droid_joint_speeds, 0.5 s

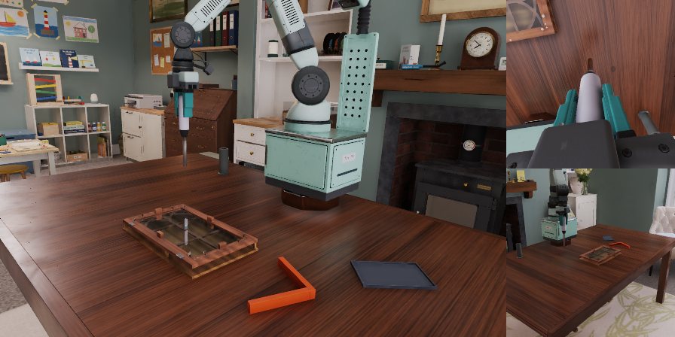R joints 50 18 15 119 -6 44 -31, 315 -270 287, 0 0 -100, 0 -100 0, 31. Camera 949 649 395, -70 -67 -25, -70 71 3

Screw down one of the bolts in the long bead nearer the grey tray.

[-0.51, 0.04, 0.08, 0.03, -0.06, -0.06, 0.63, 1.00]
